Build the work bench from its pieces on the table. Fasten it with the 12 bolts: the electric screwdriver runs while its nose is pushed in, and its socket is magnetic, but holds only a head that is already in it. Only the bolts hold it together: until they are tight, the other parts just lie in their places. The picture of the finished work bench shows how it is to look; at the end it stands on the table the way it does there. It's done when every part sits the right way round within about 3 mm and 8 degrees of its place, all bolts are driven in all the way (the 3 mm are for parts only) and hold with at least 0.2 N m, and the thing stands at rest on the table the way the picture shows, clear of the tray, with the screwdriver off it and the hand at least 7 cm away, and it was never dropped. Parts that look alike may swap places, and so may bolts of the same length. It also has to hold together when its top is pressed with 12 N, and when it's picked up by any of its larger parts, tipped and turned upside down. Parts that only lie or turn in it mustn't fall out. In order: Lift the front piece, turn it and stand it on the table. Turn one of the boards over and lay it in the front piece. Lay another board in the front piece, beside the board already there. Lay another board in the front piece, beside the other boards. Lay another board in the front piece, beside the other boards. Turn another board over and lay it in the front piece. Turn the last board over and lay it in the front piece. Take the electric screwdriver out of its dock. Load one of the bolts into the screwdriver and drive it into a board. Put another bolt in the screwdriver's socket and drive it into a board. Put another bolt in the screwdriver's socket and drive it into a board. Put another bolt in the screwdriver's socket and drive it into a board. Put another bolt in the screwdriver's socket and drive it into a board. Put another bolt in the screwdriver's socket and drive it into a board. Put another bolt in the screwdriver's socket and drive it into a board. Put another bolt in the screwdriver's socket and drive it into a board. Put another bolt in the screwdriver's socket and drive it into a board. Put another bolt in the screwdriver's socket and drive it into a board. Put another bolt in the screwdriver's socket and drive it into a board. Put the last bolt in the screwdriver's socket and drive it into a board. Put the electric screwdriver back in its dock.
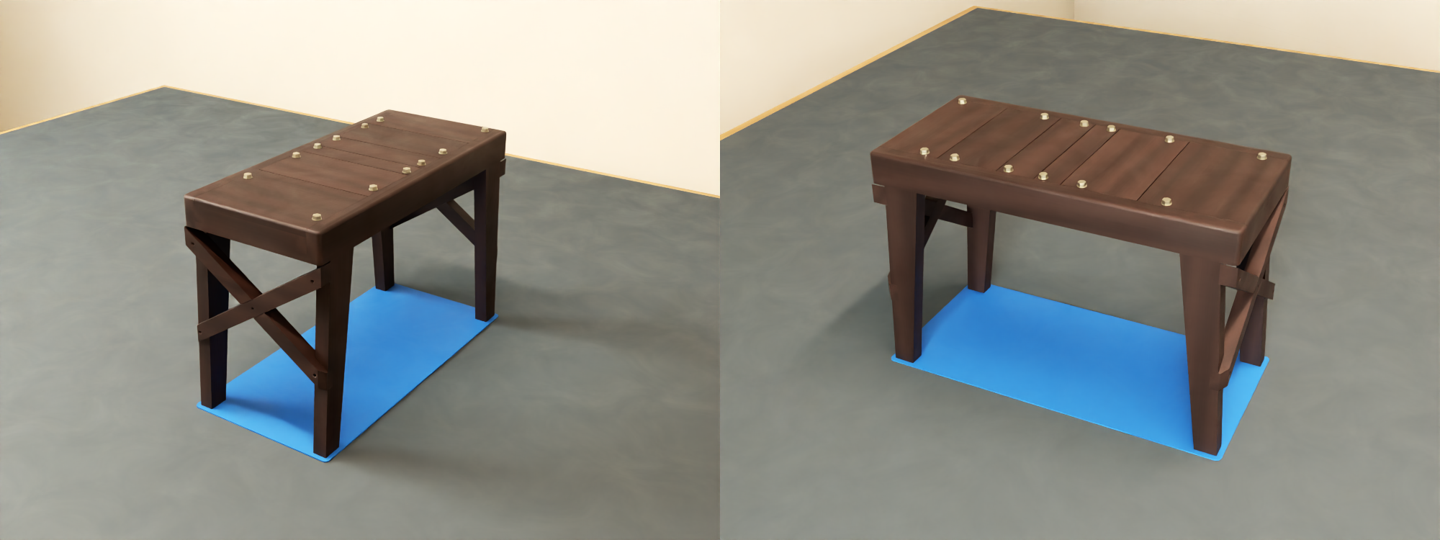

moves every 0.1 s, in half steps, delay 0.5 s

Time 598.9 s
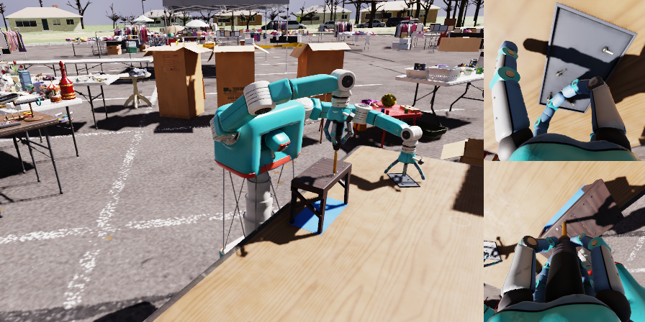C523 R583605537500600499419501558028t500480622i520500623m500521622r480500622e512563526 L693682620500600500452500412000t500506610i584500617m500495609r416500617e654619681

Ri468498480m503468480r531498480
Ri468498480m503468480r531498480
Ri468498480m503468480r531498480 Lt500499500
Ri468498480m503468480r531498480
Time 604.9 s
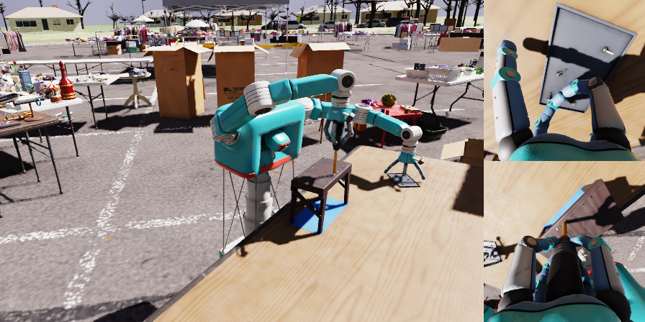C523 R583605537500600499419501558028t500480622i520500623m500521622r480500622e512563526 L693682620500600500452500412000t500506610i584500617m500495610r416500617e654619681

R500504500i468498480m503468480r531498480
R500500500i468498480m503468480r531498480
R500498500i468498479m503468479r531498480
R497502500i468498479m503468480r531498480
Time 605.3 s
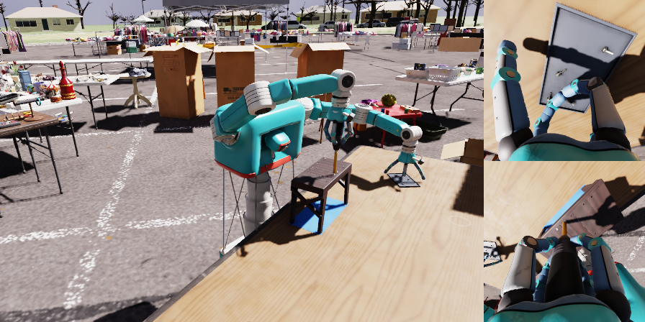C523 R583605537500600499419501558028t500480622i520500623m500521622r480500622e512563526 L693682620500600500452500412000t500506610i584500617m500495610r416500617e654619681

R497508500i468498479m503468480r531498480e497498500
R498512499i468498479m503468480r531498480
R498512499i468498479m503468480r531498480
R498512499i468498479m503468479r531498480
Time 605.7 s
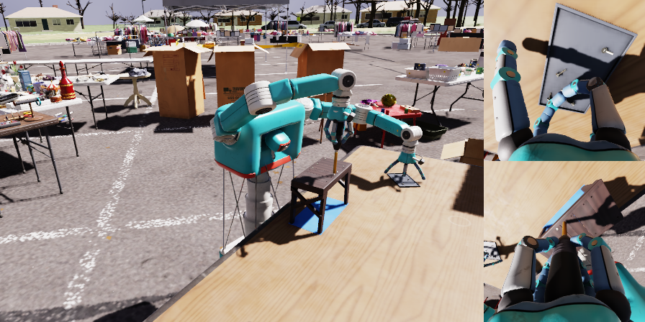C523 R583605537500600499419500559028t500480622i520500623m500521622r480500622e513563527 L693682620500600500452500412000t500506610i584500617m500495610r416500617e654619681

Ri468498480m503468480r531498480
R500512500i468498480m503468480r531498480
Ri468498480m503468480r531498480
Ri468498480m503468480r531498480
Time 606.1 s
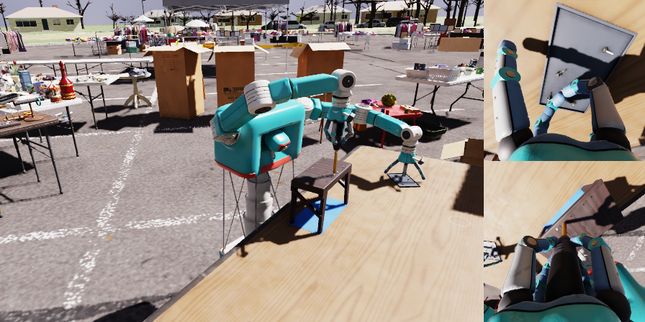C523 R583605537500600499419501559028t500480622i520500623m500521622r480500622e512563527 L693682620500600500452500412000t500506610i584500617m500495610r416500617e654619681

Ri468498480m503468480r531498480
Ri468498480m503468480r531498480
Ri468498480m503468480r531498480
Ri468498480m503468480r531498480
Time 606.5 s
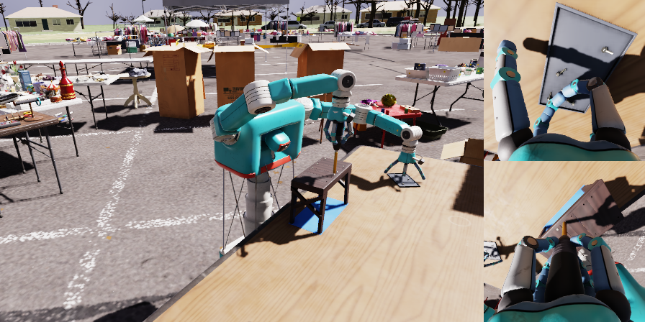C523 R583605537500600499419501559028t500480622i520500623m500521622r480500622e512563527 L693682620500600500452500412000t500506610i584500617m500495610r416500617e654619681

Ri468498480m503468480r531498480
Ri468498480m503468480r531498480
Ri468498480m503468480r531498480 Lt500498498
Ri468498480m503468480r531498480
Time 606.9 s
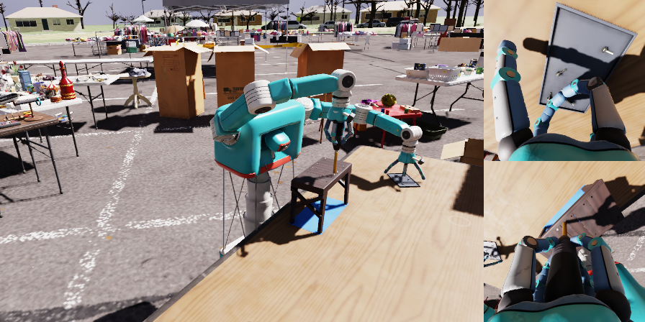C523 R583605537500600499419501559028t500480622i520500623m500521622r480500622e512563527 L693682620500600500452500412000t500506610i584500617m500495610r416500617e654619681

Ri468498480m503468480r531498480
Ri468498480m503468480r531498480
Ri468498480m503468480r531498480
Ri468498480m503468480r531498480
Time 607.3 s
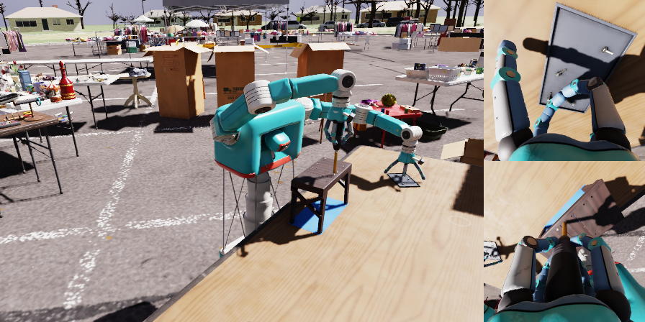C523 R583605537500600499419501559028t500480622i520500623m500521622r480500622e512563527 L693682620500600500452500412000t500506610i584500617m500495610r416500617e654619681

Ri468498480m503468480r531498480
R498512499i468498480m503468480r531498480
Ri468498480m503468480r531498480
Ri468498480m503468480r531498480
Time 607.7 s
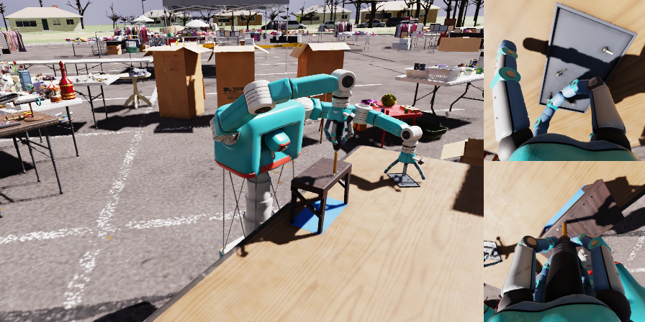C523 R583605537500600499419501559028t500480622i520500623m500521622r480500622e512563527 L693682620500600500452500412000t500506610i584500617m500494610r416500617e654619681

Ri468498480m503468480r531498480
Ri468498480m503468480r531498480
Ri468498480m503468480r531498480
Ri468498480m503468480r531498480
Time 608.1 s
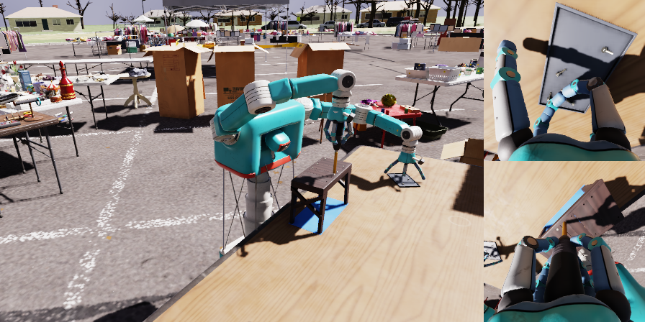C523 R583605537500600499419501559028t500480622i520500623m500521622r480500622e512563527 L693682620500600500452500412000t500506610i584500617m500494610r416500617e654619681

Ri468498480m503468480r531498480
Ri468498480m503468480r531498480
Ri468498480m503468480r531498480
Ri468498479m503468480r531498480
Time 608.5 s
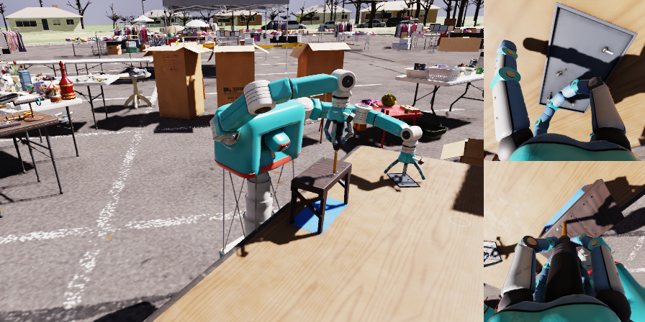C523 R583605537500600499419501559028t500480622i520500623m500521622r480500622e512563527 L693682620500600500452500412000t500506610i584500617m500494610r416500617e654619681

Ri468498479m503468480r531498480
Ri468498480m503468480r531498480
Ri468498480m503468480r531498480
Ri468498480m503468480r531498480
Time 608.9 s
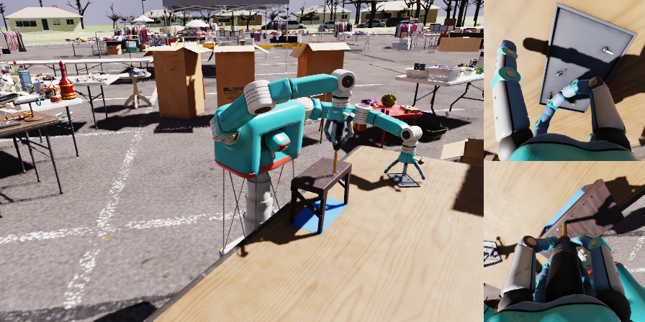C523 R583605537500600499419501559028t500480622i520500623m500521622r480500622e512563527 L693682620500600500452500412000t500506610i584500617m500494610r416500617e654619681

Ri468498479m503468480r531498480 Lt500498499
R498508499i468498479m503468480r531498480
R498502499i468498479m503468480r531498480
R498500499i468498479m503468480r531498480
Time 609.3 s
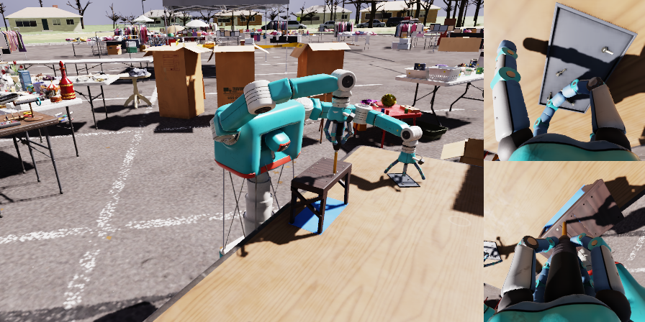C523 R583605537500600499419501559028t500480622i520500623m500521622r480500622e512563527 L693682620500600500452500412000t500506610i584500617m500494610r416500617e654619681

R499498502i468498479m503468480r531498480
R499502502i468498479m503468480r531498480
R499508502i468498479m503468480r531498480
R499512502i468498479m503468480r531498480
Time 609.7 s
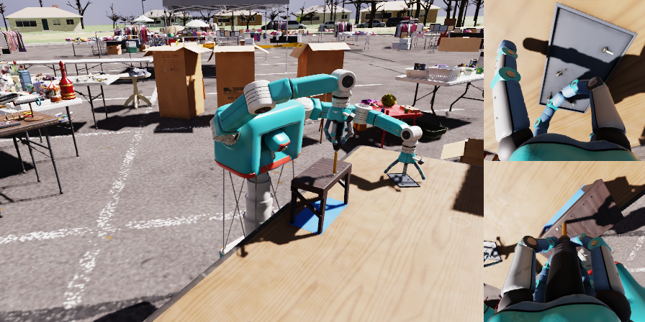C523 R583605537500600499419500559028t500480622i520500623m500521622r480500622e512563527 L693682620500600500452500412000t500506610i584500617m500494610r416500617e654619681

R498512499i468498479m503468480r531498480
R498512499i468498479m503468479r531498480
Ri468498480m503468480r531498480
Ri468498479m503468480r531498480
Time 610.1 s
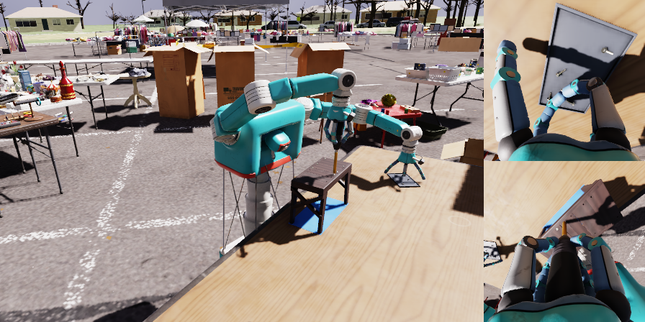C523 R583605537500600499419500559028t500480622i520500623m500521622r480500622e512563527 L693682620500600500452500412000t500506610i584500617m500494610r416500617e654619681

Ri468498479m503468480r531498480
Ri468498479m503468480r531498480
Ri468498480m503468480r531498480
Ri468498480m503468480r531498480 Lm500503498
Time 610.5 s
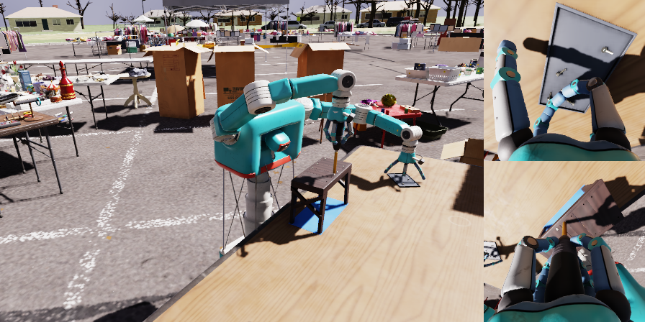C523 R583605537500600499419501559028t500480622i520500623m500521622r480500622e512563527 L693682620500600500452500412000t500506610i584500617m500494610r416500617e654619681

Ri468498479m503468480r531498480
Ri468498479m503468480r531498480
Ri468498479m503468480r531498480
Ri468498479m503468480r531498480
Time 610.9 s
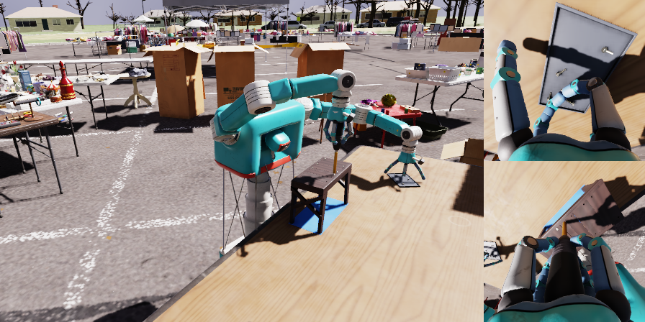C523 R583605537500600499419501559028t500480622i520500623m500521622r480500622e512563527 L693682620500600500452500412000t500506610i584500617m500494610r416500617e654619681

Ri468498479m503468480r531498480
Ri468498479m503468480r531498480
Ri468498479m503468480r531498480
Ri468498479m503468480r531498480
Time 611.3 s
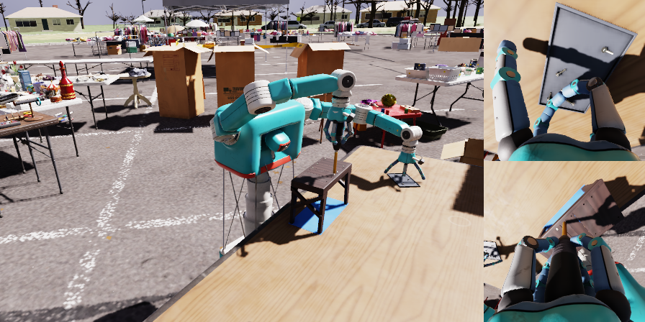C523 R583605537500600499419501559028t500480622i520500623m500521622r480500622e512563527 L693682620500600500452500412000t500506610i584500617m500494610r416500617e654619681

Ri468498479m503468480r531498480
Ri468498479m503468480r531498480
Ri468498479m503468480r531498480
Ri468498479m503468480r531498480
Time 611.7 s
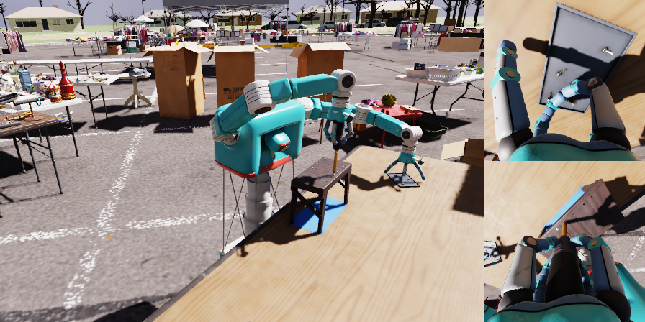C523 R583605537500600499419501559028t500480622i520500623m500521622r480500622e512563527 L693682620500600500452500412000t500506610i584500617m500494610r416500617e654619681

Ri468498479m503468480r531498480
Ri468498479m503468480r531498480
Ri468498479m503468480r531498480
Ri468498479m503468480r531498480
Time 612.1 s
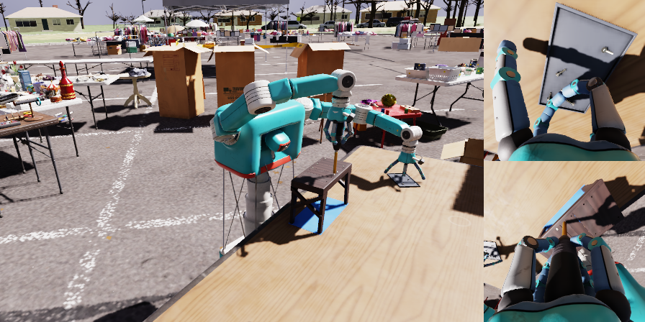C523 R583605537500600499419501559028t500480622i520500623m500521622r480500622e512563527 L693682620500600500452500412000t500506610i584500617m500494610r416500617e654619681

Ri468498479m503468480r531498480
Ri468498479m503468480r531498480
Ri468498479m503468480r531498480
Ri468498479m503468480r531498480
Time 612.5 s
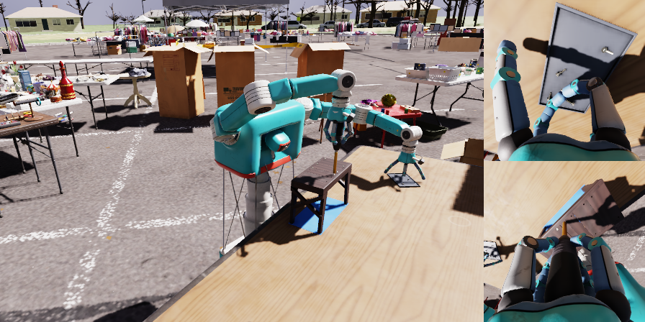C523 R583605537500600499419501559028t500480622i520500623m500521622r480500622e512563527 L693682620500600500452500412000t500506610i584500617m500494610r416500617e654619681

Ri468498479m503468480r531498480
Ri468498479m503468480r531498480
Ri468498479m503468480r531498480
Ri468498479m503468480r531498480
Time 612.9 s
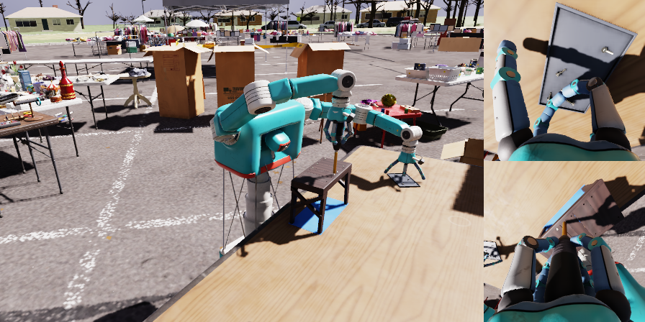C523 R583605537500600499419501559028t500480622i520500623m500521622r480500622e512563527 L693682620500600500452500412000t500506610i584500617m500494610r416500617e654619681

Ri468498479m503468480r531498480
Ri468498479m503468480r531498480
R498510499i468498479m503468480r531498480
R498506499i468498479m503468480r531498480
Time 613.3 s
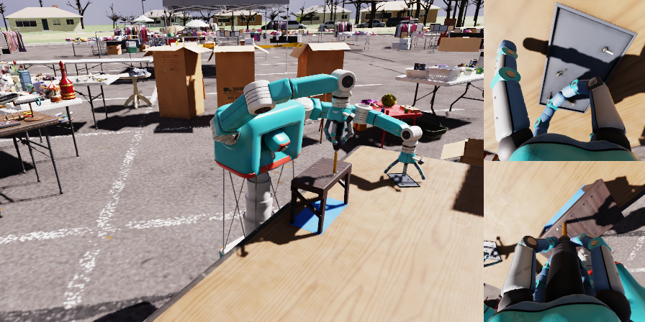C523 R583605537500600499419501559028t500480622i520500623m500521622r480500622e512563527 L693682620500600500452500412000t500506610i584500617m500494610r416500617e654619681

R500500500i468498479m503468480r531498480
R500498500i468498479m503468480r531498480
Ri468498479m503468480r531498480
R497504500i468498479m503468480r531498480
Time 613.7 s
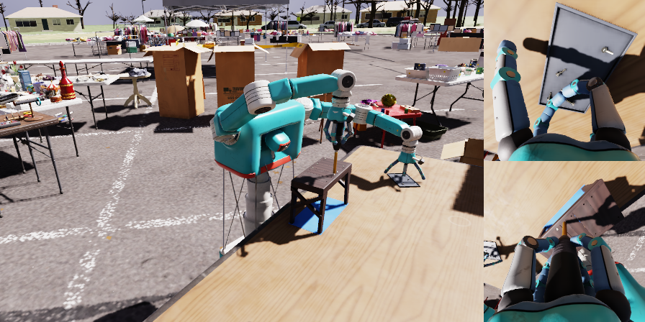C523 R583605537500600499419501559028t500480622i520500623m500521622r480500622e512563527 L693682620500600500452500412000t500506610i584500617m500494610r416500617e654619681

R497510500i468498479m503468480r531498480
R497512500i468498479m503468480r531498480
R498512499i468498479m503468480r531498480
Ri468498479m503468480r531498480
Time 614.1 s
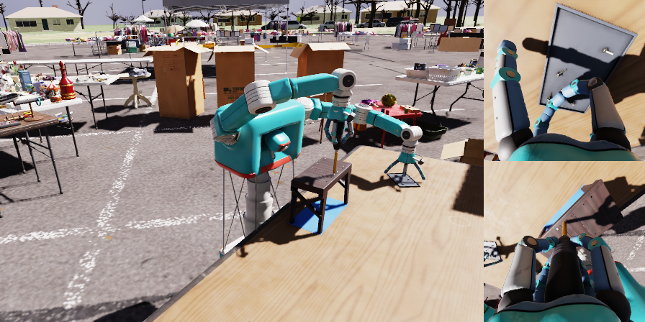C523 R583605537500600499419500559028t500480622i520500623m500521622r480500622e512563527 L693682620500600500452500412000t500506610i584500617m500494610r416500617e654619681

Ri468498480m503468480r531498481
Ri468498480m503468480r531498481
Ri468498479m503468480r531498480
Ri468498479m503468480r531498480
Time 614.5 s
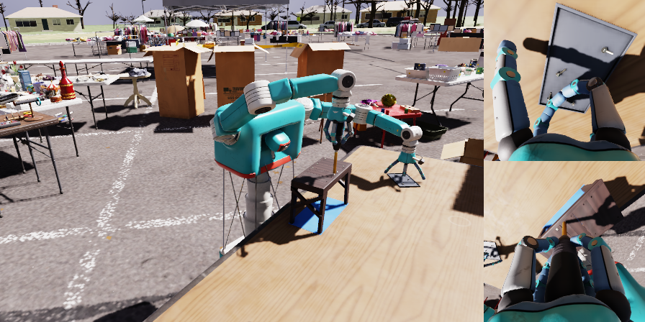C523 R583605537500600499419501558028t500480622i520500623m500521622r480500622e512563527 L693682620500600500452500412000t500506610i584500617m500494610r416500617e654619681

Ri468498479m503468480r531498480
Ri468498480m503468480r531498481
Ri468498480m503468480r531498481
Ri468498479m503468480r531498480
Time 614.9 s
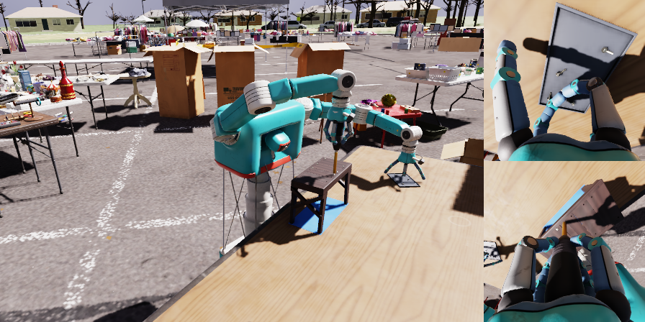C523 R583605537500600499419501559028t500480622i520500623m500521622r480500622e512563527 L693682620500600500452500412000t500506610i584500617m500494610r416500617e654619681

Ri468498479m503468480r531498480
Ri468498479m503468480r531498480 Lt500499499
Ri468498480m503468480r531498481
Ri468498480m503468480r531498481
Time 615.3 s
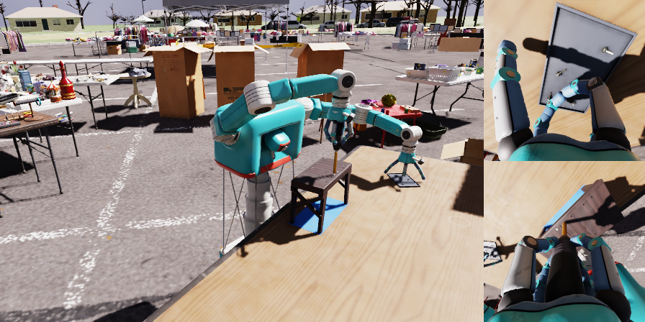C523 R583605537500600499419501559028t500480622i520500623m500521622r480500622e512563527 L693682620500600500452500412000t500506610i584500617m500494610r416500617e654619681

Ri468498479m503468480r531498480
Ri468498479m503468480r531498480
Ri468498479m503468480r531498480
Ri468498480m503468480r531498481
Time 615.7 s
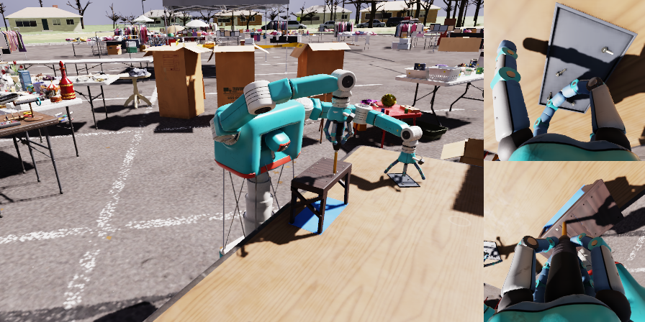C523 R583605537500600499419501559028t500480622i520500623m500521622r480500622e512563527 L693682620500600500452500412000t500506610i584500617m500495610r416500617e654619681

Ri468498480m503468480r531498481
Ri468498479m503468480r531498480
Ri468498479m503468480r531498480
Ri468498479m503468480r531498480
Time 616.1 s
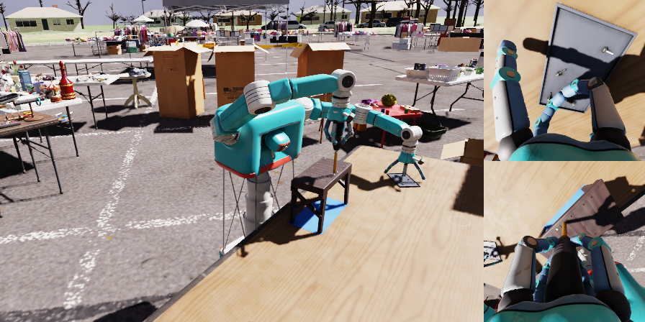C523 R583605537500600499419501559028t500480622i520500623m500521622r480500622e512563527 L693682620500600500452500412000t500506610i584500617m500495610r416500617e654619681

Ri468498480m503468480r531498481
Ri468498480m503468480r531498481
Ri468498479m503468480r531498480
Ri468498479m503468480r531498480
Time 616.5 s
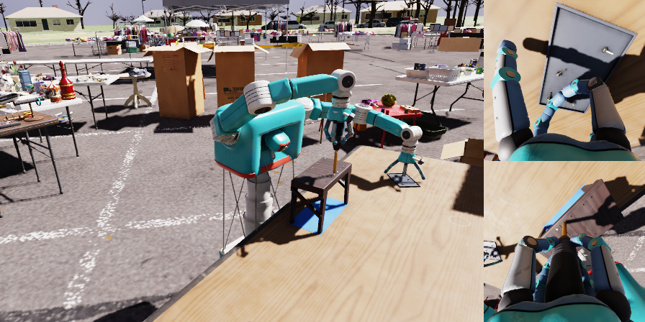C523 R583605537500600499419501559028t500480622i520500623m500521622r480500622e512563527 L693682620500600500452500412000t500506610i584500617m500495610r416500617e654619681

Ri468498479m503468480r531498480
Ri468498480m503468480r531498481
Ri468498480m503468480r531498481
Ri468498479m503468480r531498480
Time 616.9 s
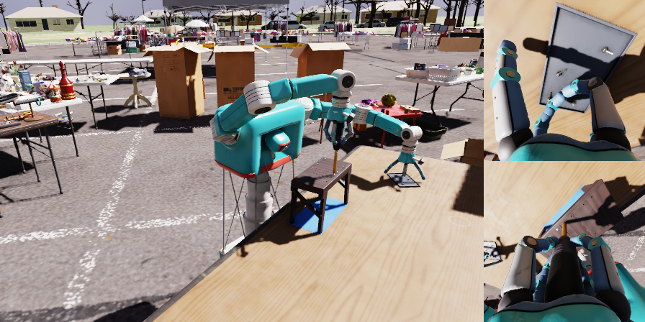C523 R583605537500600499419501559028t500480622i520500623m500521622r480500622e512563527 L693682620500600500452500412000t500506610i584500617m500495610r416500617e654619681

Ri468498479m503468480r531498480
Ri468498479m503468480r531498480
Ri468498480m503468480r531498481
Ri468498480m503468480r531498481
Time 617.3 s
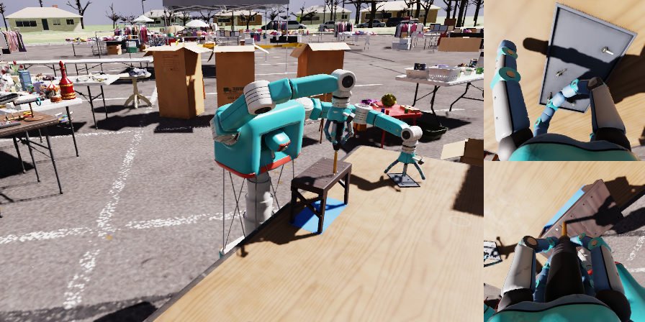C523 R583605537500600499419501559028t500480622i520500623m500521622r480500622e512563527 L693682620500600500452500412000t500506610i584500617m500495610r416500617e654619681

Ri468498479m503468480r531498480
Ri468498479m503468480r531498480
Ri468498479m503468480r531498480
Ri468498480m503468480r531498481
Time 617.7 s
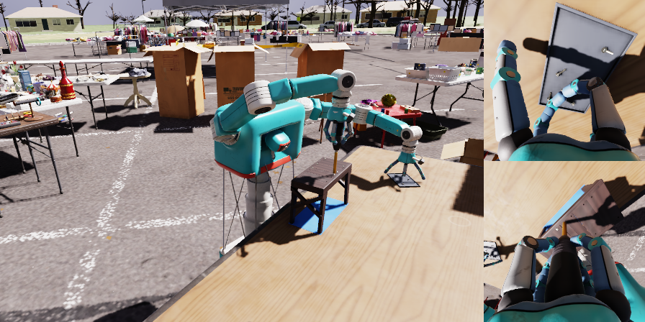C523 R583605537500600499419501559028t500480622i520500623m500521622r480500622e512563527 L693682620500600500452500412000t500506610i584500617m500495610r416500617e654619681

Ri468498480m503468480r531498481
Ri468498480m503468480r531498481
Ri468498479m503468480r531498480
Ri468498479m503468480r531498480
